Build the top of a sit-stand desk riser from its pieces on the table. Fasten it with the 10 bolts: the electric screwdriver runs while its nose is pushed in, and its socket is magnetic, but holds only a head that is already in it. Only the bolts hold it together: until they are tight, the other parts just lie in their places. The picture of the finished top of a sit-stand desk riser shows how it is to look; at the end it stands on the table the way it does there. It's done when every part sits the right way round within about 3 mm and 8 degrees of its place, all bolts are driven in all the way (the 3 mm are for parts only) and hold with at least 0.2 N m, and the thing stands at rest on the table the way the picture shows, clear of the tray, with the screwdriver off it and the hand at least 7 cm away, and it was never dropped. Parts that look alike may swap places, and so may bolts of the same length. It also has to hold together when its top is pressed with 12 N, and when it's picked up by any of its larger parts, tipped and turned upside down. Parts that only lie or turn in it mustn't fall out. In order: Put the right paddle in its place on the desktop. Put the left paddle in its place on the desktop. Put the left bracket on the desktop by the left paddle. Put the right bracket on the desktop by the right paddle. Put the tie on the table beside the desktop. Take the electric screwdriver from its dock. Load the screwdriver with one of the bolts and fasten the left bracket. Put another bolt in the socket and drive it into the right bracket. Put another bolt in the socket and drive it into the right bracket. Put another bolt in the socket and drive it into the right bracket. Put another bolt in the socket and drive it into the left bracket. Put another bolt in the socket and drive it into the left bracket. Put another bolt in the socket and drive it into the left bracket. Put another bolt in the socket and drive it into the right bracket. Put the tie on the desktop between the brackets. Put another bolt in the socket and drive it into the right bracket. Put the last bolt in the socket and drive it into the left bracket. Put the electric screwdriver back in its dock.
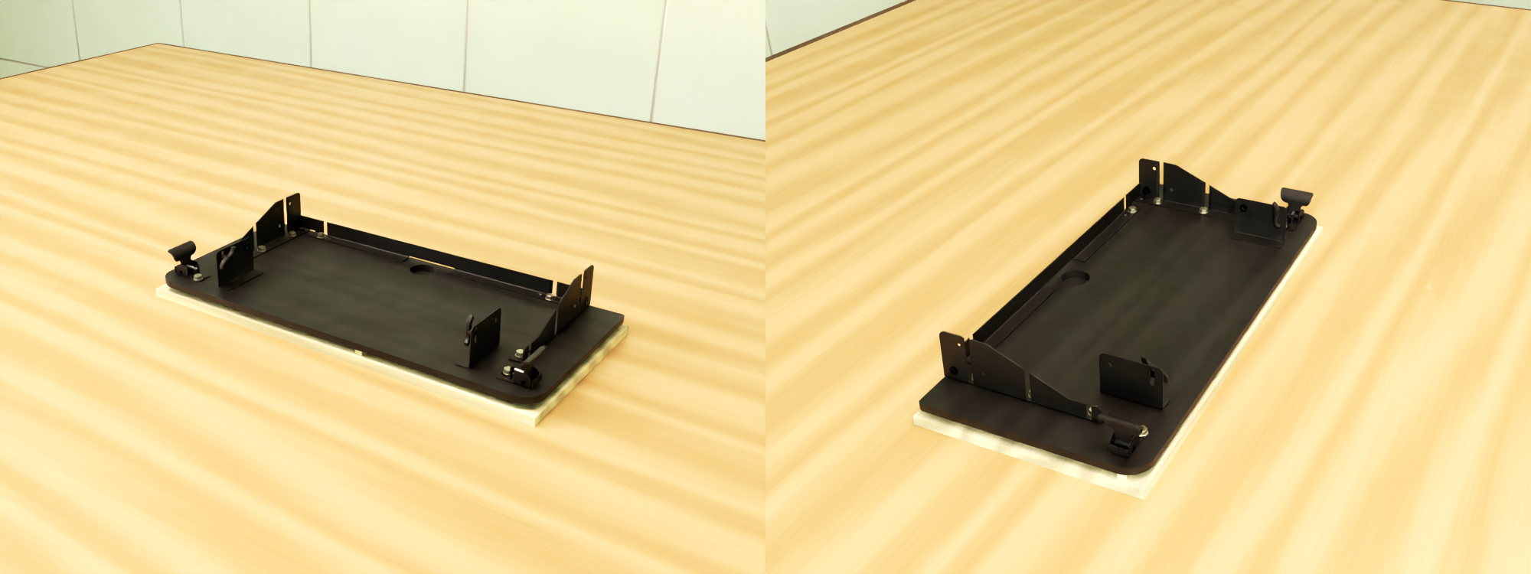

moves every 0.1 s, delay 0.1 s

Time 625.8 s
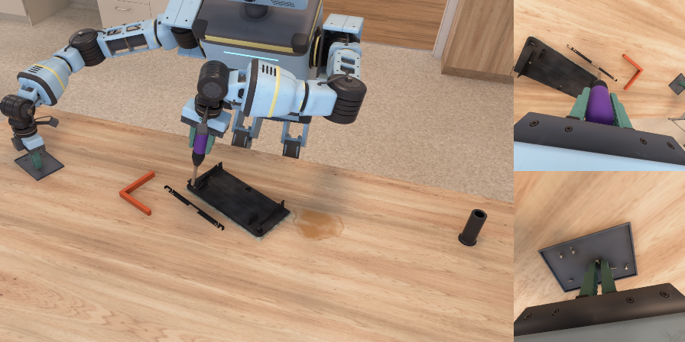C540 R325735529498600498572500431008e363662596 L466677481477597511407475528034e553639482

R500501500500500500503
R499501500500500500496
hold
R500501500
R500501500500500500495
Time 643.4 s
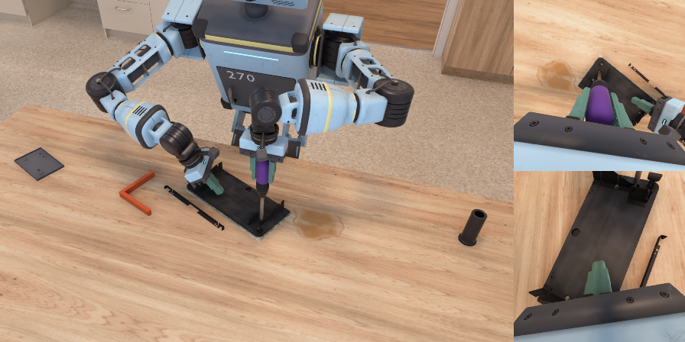C540 R476730496553585494487501401000e388676548 L507691468500600500404500530034e583641483

hold
L500500501
L500500500
hold
hold
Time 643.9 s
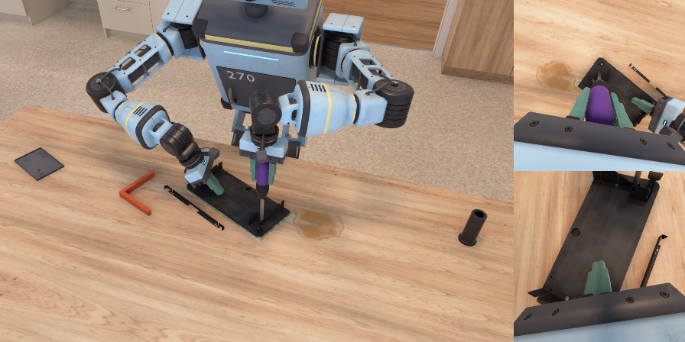C540 R476730496553585494487501401000e388676548 L507692468500600500404500530034e583642483

hold
hold
hold
hold
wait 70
L500500500
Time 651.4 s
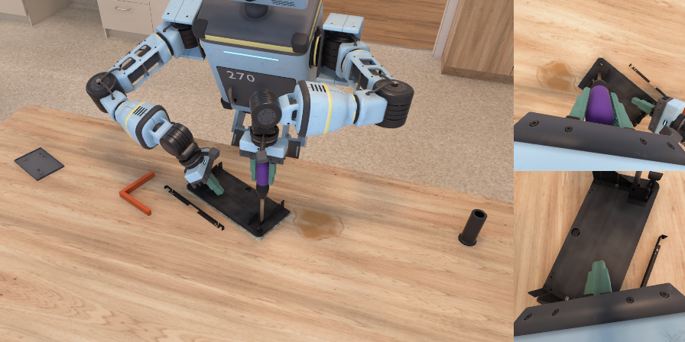C540 R476730496553585494487501401000e388676548 L507692468500600500404500530034e583642483

L500501500
L500501500
L500501500
hold
L500500500
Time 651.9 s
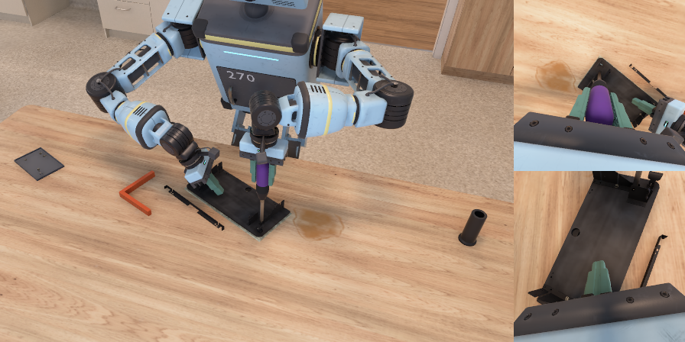C540 R476730496553585494487501401000e388676548 L507693468500600500404500530034e583642483

hold
L500500500
hold
L500500499
hold
L500500500
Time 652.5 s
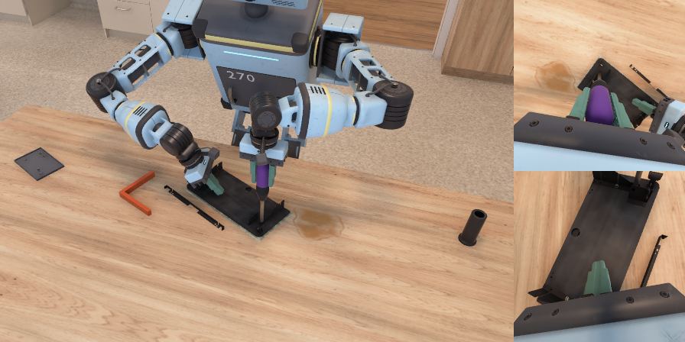C540 R476730496553585494487501401000e388676548 L507694467500600500404500530034e583642483

L500500501
L500500501500500499500
L500500500
L500500499
L500500500
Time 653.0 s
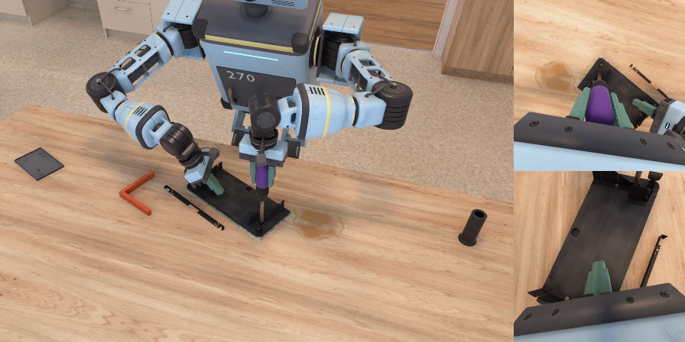C540 R476730496553585494487501401000e388676548 L507694468500600500404500530034e582643483

L500500500
L500500501
L500501500
hold
L500499500
hold
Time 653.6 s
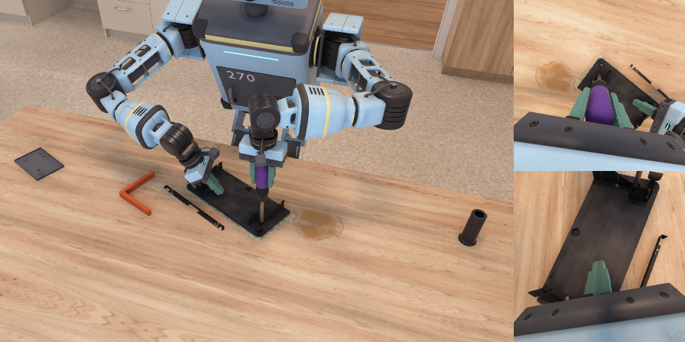C540 R476730496553585494487501401000e388676548 L507695468500600500404500530034e582643483

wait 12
R500501500 L500500500
R500502500
R500503500 L499500500
hold
R500502500 L500500499
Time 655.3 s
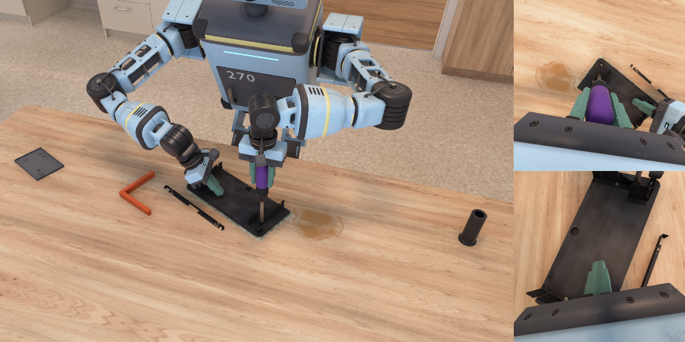C540 R476731496553585494487501401000e388676548 L507695468501600500405501530034e582643483

L501500499
R500502500 L502500499
R500503500
L501500500
L501500501
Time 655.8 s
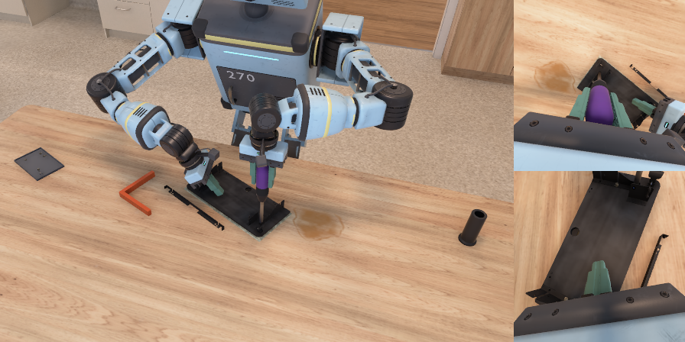C540 R476731496553584494487501401000e388676548 L507695467500600500404500530034e583643483

L500500501
hold
hold
L500499500
L500499499
L500500499
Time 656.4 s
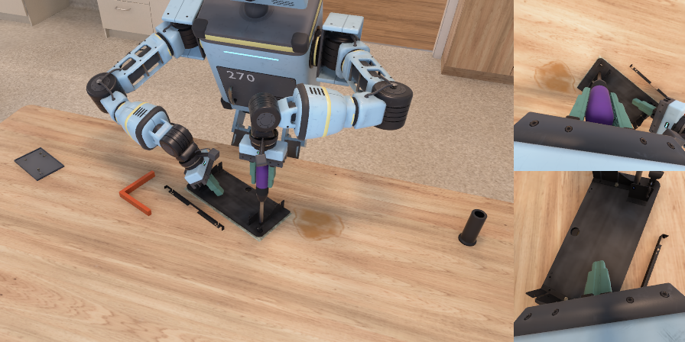C540 R476731496553584494487501401000e388676548 L507695468500600499404500530034e582643483

L500501500
L500502500
L501504500
L501505500
L501505500
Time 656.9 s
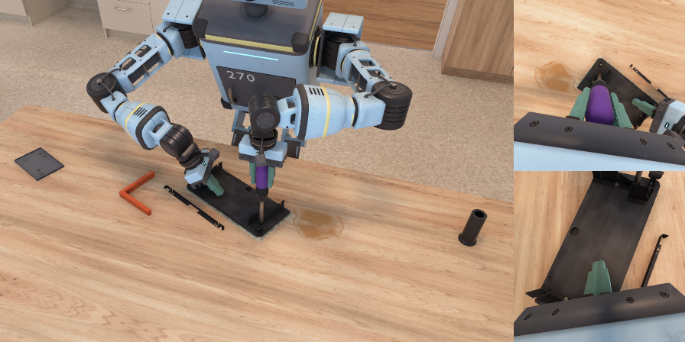C540 R476731496553584494487501401000e388676548 L507695468500600500404500530034e582643483

hold
hold
L500504500
hold
hold
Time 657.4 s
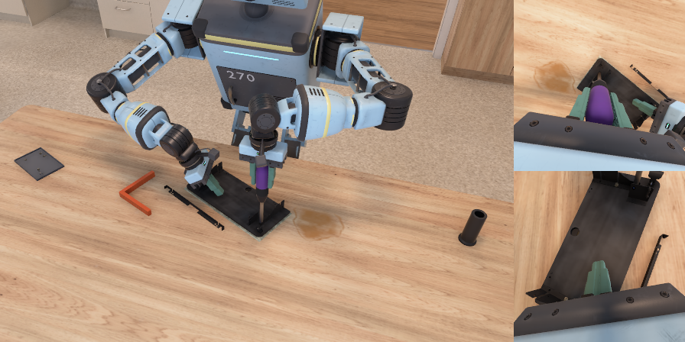C540 R476731496553584494487501401000e388676548 L507695468500600499404500530034e582643483

L501504500
hold
hold
L501504500
hold
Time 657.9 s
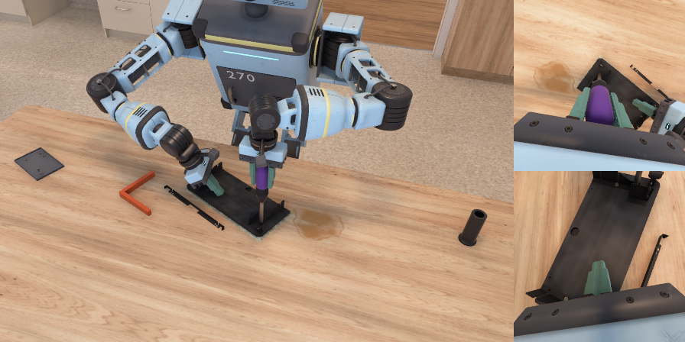C540 R476731496553584494487501401000e388676548 L507696468500600499404500530034e582643483

hold
L501504500
hold
hold
L501504500
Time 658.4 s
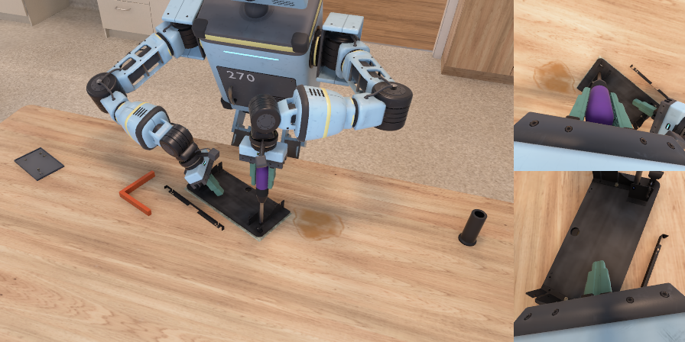C540 R476731496553584494487501401000e388676548 L507696468500600499404500530034e583644483

hold
hold
L501504500
hold
hold
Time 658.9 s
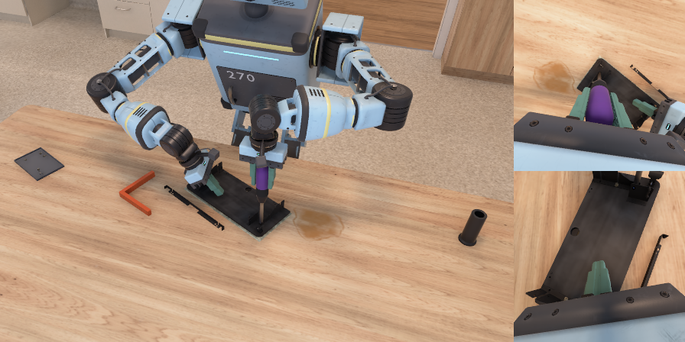C540 R476731496553584494487501401000e388676548 L507696468500600499404500530034e583644483

L501504500
hold
L500504500
hold
hold
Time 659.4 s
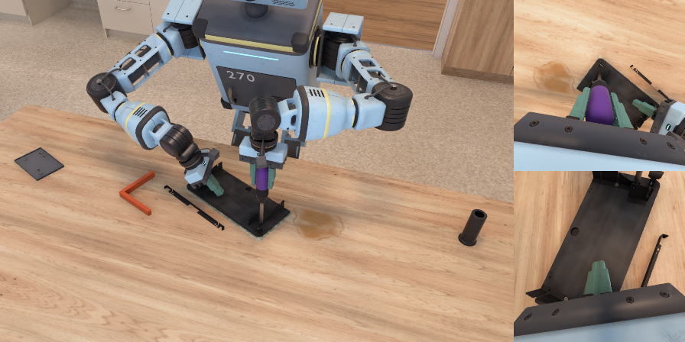C540 R476731496553584494487501401000e388676548 L507696468500600500404500529034e583644483

L501504500
hold
hold
hold
hold
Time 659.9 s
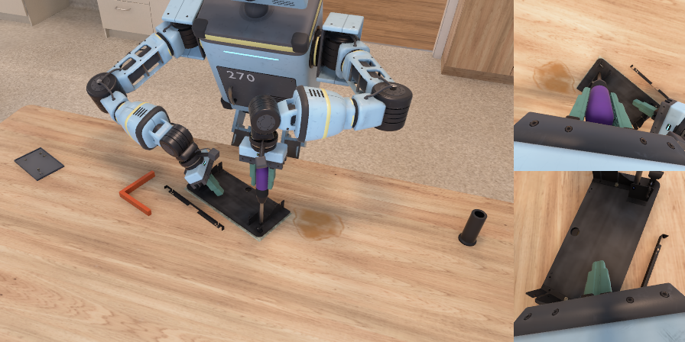C540 R476731496553584494487501401000e388676548 L507696468500600500404500530034e582644483

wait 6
L501503500
L500500500
L500498500
hold
L501500500
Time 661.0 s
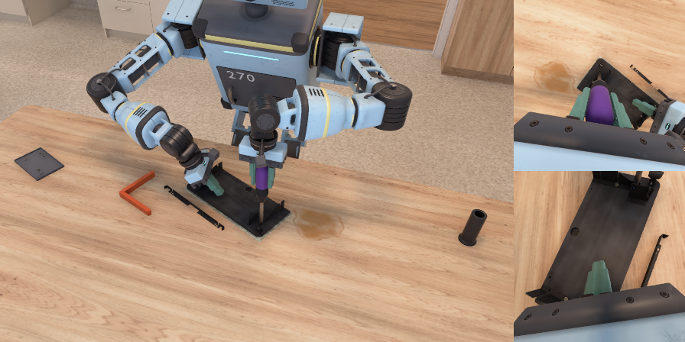C540 R476731496553584494487501401000e388676548 L507696468500600500404500530034e582643483

hold
hold
hold
hold
hold
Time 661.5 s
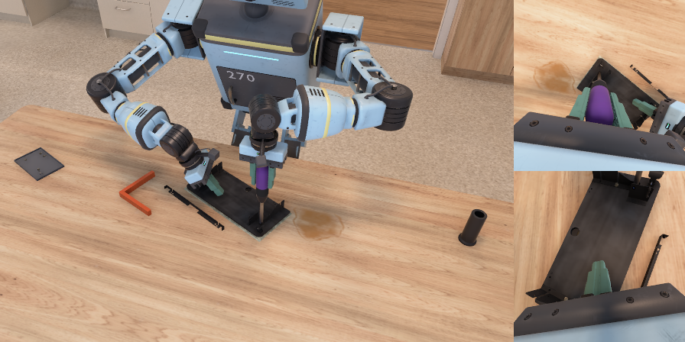C540 R476731496553584494487501401000e388676548 L507696468500600500404500530034e583644483

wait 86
R500504500 L500498500
L501496500
L501493500
L500489500
L499484501
L498479501
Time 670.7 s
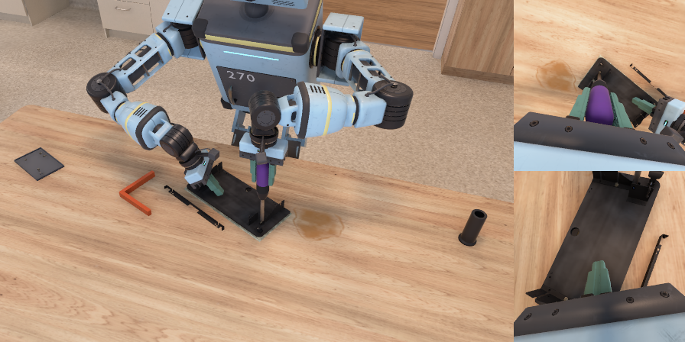C540 R476731496553584494487501401000e388676548 L507692468500600500404500530034e582642483

L498479501
L499483500
L500490499
L498496500
R500500501 L491497502501500502500
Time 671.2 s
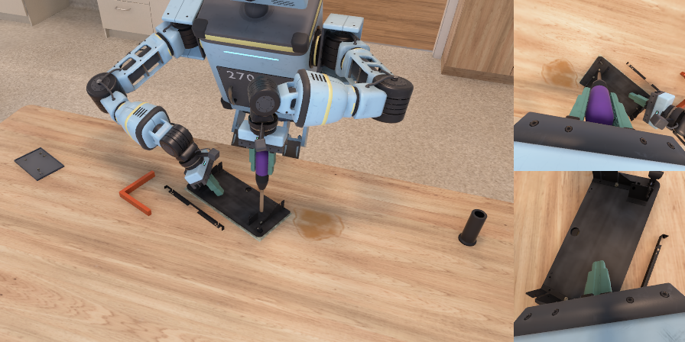C540 R476731496553584494487501401000e388676548 L507684468500600500404501530034e581638483

R499494501 L483493504502500503500
R494482501 L472489509502500505500
R487472502500501501500 L462487514503500507500
R479466505501501502500 L456488516504500507500e471496498
R472464506501501503500 L454490516504500507500
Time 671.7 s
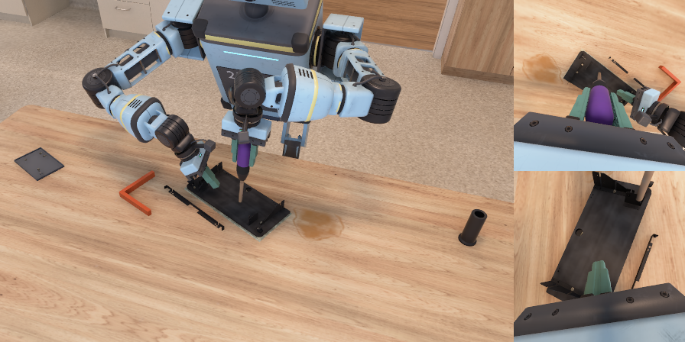C540 R472722497552585494486501401000e386673549 L492680473492600504405491529034e573638482

R466465507501501503500 L454493516504500508500
R463469509502501503500 L456495514503500508500
R462473510502501504500 L465497511502500506500
R460477511502501504500 L476499508502500504500
R458479512502502504500e483482526 L487500505502500503500
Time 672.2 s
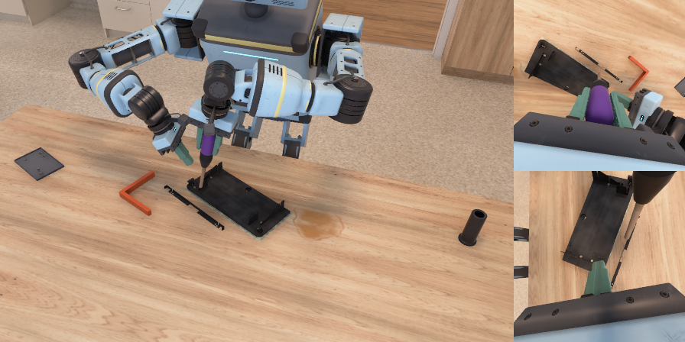C540 R453704501546588495484502401000e375661558 L470677480480597510407478529034e557638482

R457481512502502504514 L494499502
R456482512502502504506 L497499501
R454485512502501505507 L498500501
R453488511501501505500 L498500501
R453491511501502504500 L499500501500500501500
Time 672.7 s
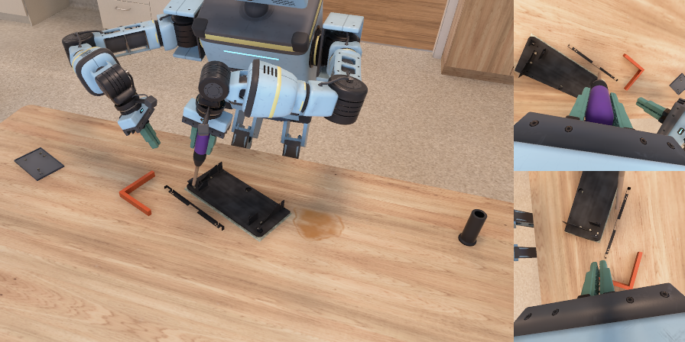C540 R428694508539592496481503402004e367653573 L466677481478597512407475528034e554639482

R453492511502502504500
R453492511502502505504 L500499500
R452494511502502505500e495491522
R451496511501502505500
R451499513501502505500
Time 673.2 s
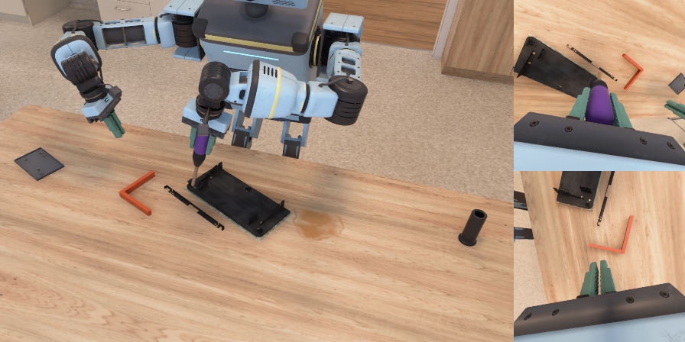C540 R401690514531595497477504403006e363649587 L466678481477597512408475528034e554639482

R451502514502502505503
R451505514502502505500 L500499500
R452506513501502505500
R452508513501502505500
R453509513501502505500
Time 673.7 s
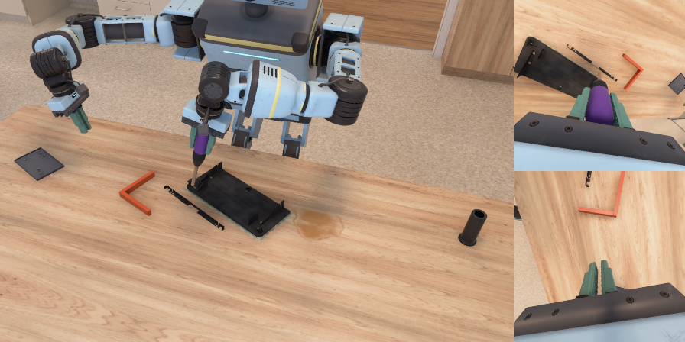C540 R374692521523597498472504404008e361649598 L466678481477597512408475528034e554639482

R454512513501502505500
R454513513501503505505
R454514513501503505500
R454516512501502505497
R455519511501502504500e500500499
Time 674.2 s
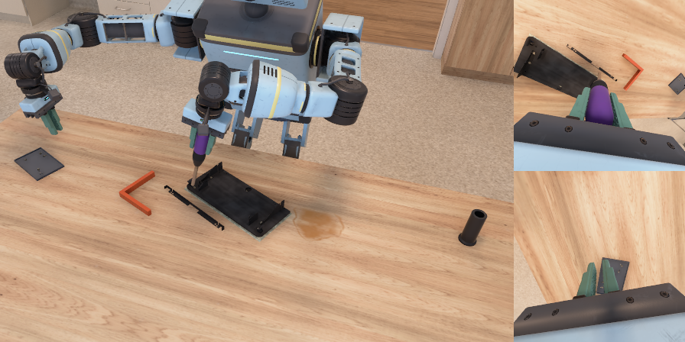C540 R348699528514599499468503405012e361649603 L466678481477597512408475528034e554639482

R456521511501502504500
R457521510500502505500
R460523509500501505500
R462526509500501505500
R464531509501502504500
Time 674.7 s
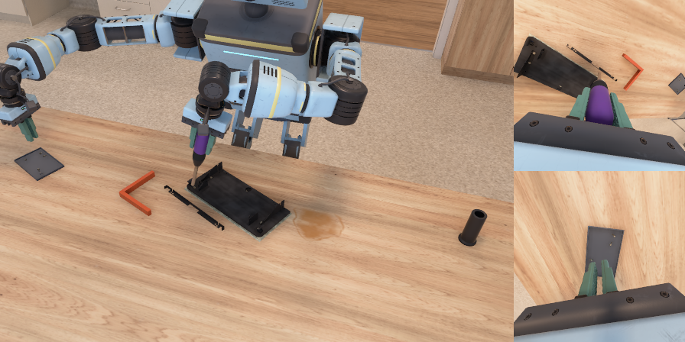C540 R325711533507600499465502406010e361651600 L466678481477597512408475528034e554639482

R466534507501502504500
R470534506500501504500
R478528505
R486520503500501502500
R493510500
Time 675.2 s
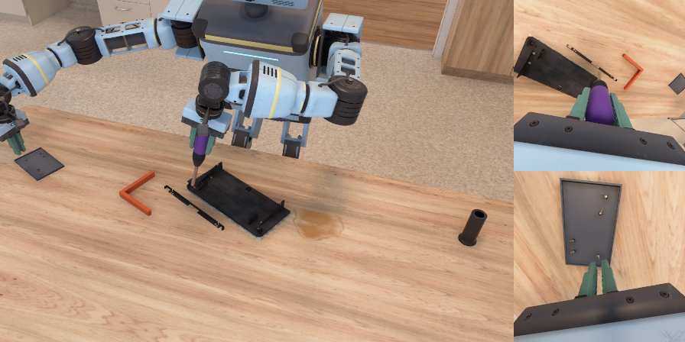C540 R309728537502600500462501407010e363657591 L466678481477597512408475528034e554639482

hold
hold
hold
R500500500
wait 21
R500500500500501500500
R501502501500506501500
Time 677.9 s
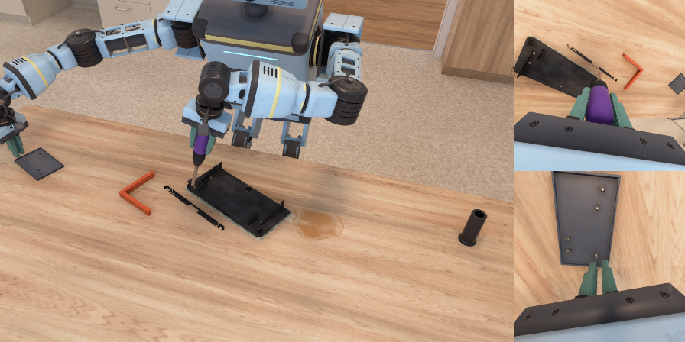C540 R308729537501600500461500408010e363659589 L466678481477597512408475528034e554639482

R502505502501511502500
R502506503501514502500
R503507502501514501500
R502507502501510501500
R500507501
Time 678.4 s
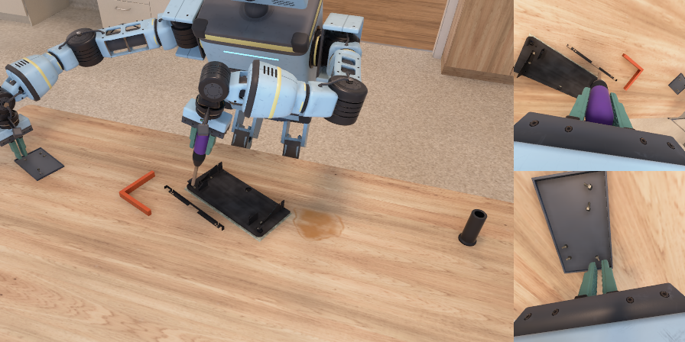C540 R309732538499600502443501418010e363659591 L466678481477597512408475528034e554639482

R500506500
R500505500
R500503500
hold
R501501500
R501502500
hold
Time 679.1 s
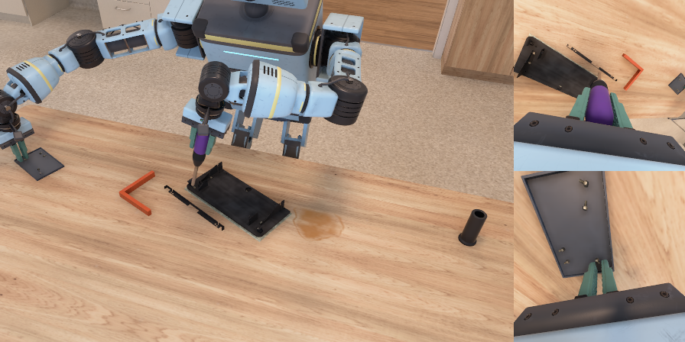C540 R309735538498600502441500419010e363660590 L466678481477597512408475528034e554639482

R501502500500500500503
R501502500500500500503
R500502500500500500496
hold
hold
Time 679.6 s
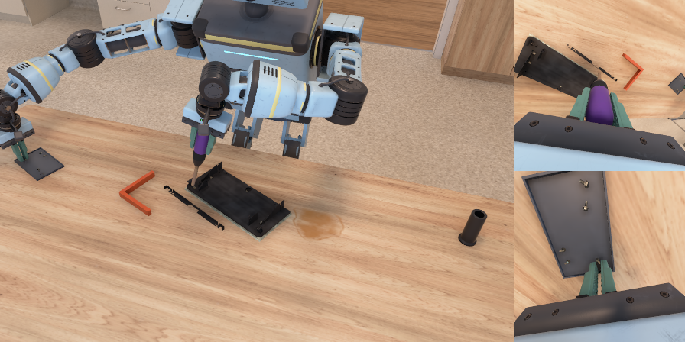C540 R309735539498600502441500419007e363660590 L466678482477597512408475528034e554639482

hold
hold
R500502499500500500493
hold
R500502500
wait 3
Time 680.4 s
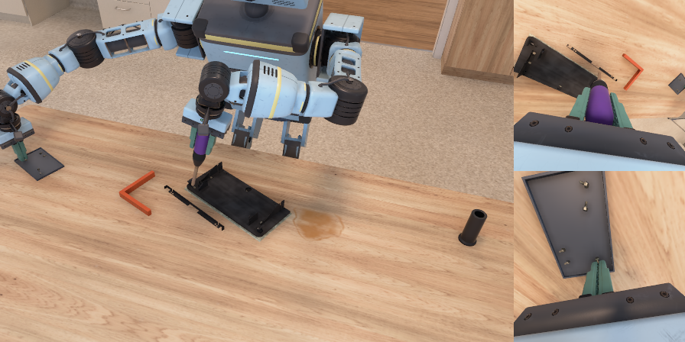C540 R309735538498600502441500419002e363660590 L466678481477597512408475528034e554639482

hold
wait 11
R502498499
R505491498500500499500
R515487495499500497500
R531488490497499494500 L500498500
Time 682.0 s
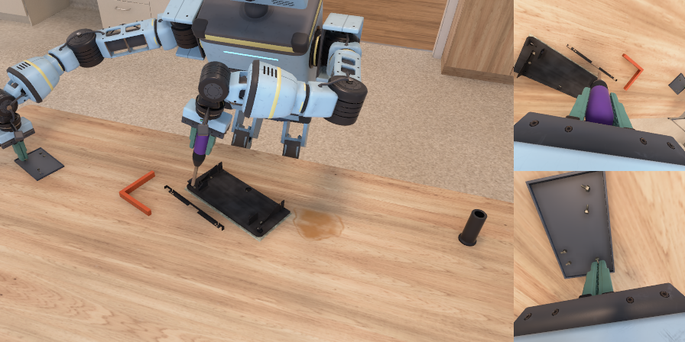C540 R310733538498600502441501419002e363660591 L466678481477597512408475528034e554639482

R543490486495499492500e497490517
R548492484495499491500
R548494483495499491500
R548496483495498491500
R549495483495498491500
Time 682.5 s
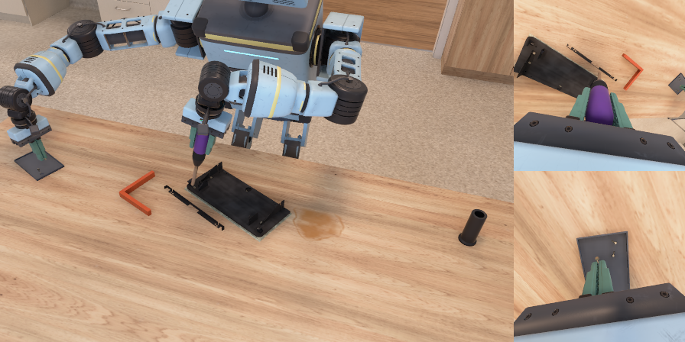C540 R332728530512599494443502418002e362656600 L466678481477597512408475528034e554639482

R550495483495499490500
R549495483495499490500
R549495483495499491500
R549495483495499491500
R550495483495498491500
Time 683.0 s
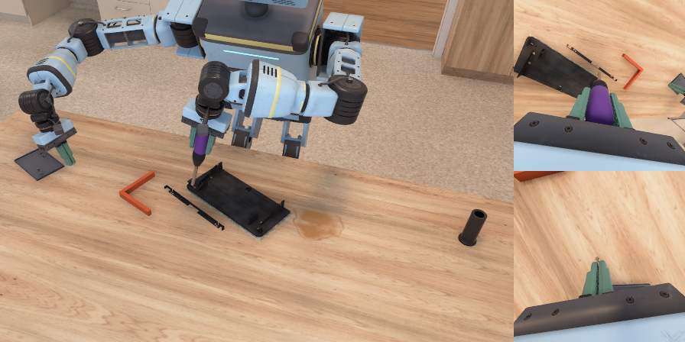C540 R360725521528595486446504416002e362656602 L466678481477597512408475528034e554639482

R549495483495498491500e500500495
R547495484495499491500
R546495483494499491500
R547496483494499491500
R548495483495499491500
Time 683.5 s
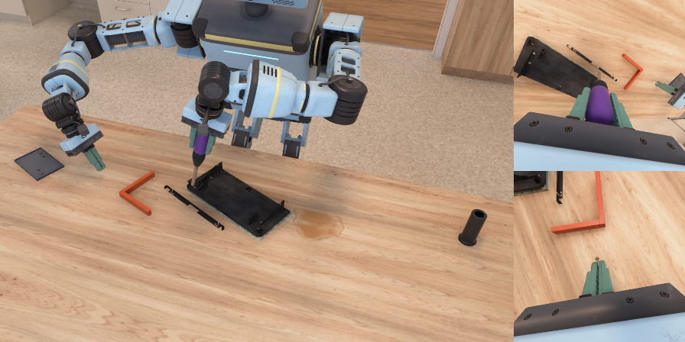C540 R386723512544587478449505414002e362657599 L466678481477597512408475528034e554639482

R548494483495499492500
R548495483494499492500
R548496483494499491500e502508484
R548496482494499491500 Le501498500
R548496482494499492500
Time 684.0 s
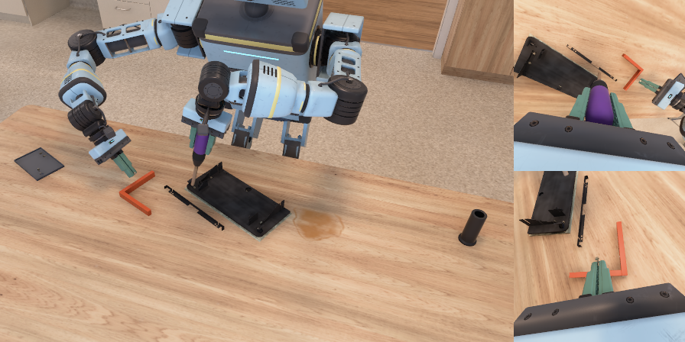C540 R413720503558576471451504413002e363662592 L466678481477597512408475528034e554639482

R548496483494499492500
R549497483495499491500
R547496482494499492500
R545496483494499492500
R540497487495499493500
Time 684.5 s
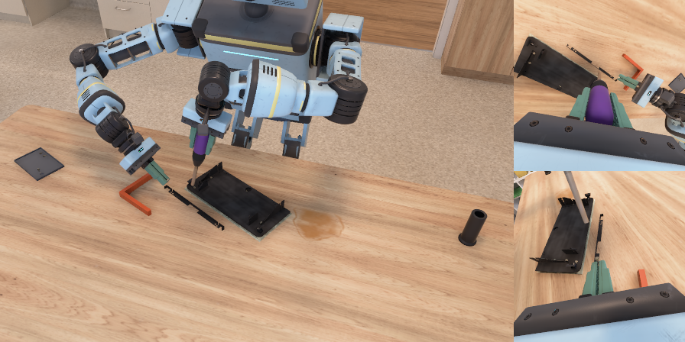C540 R440718493570563465453502412002e368669580 L466678481477597512407475528034e554639482

R531499490496500494500
R521500494497500496500
R511501497
R505500499
R503500499500500499500
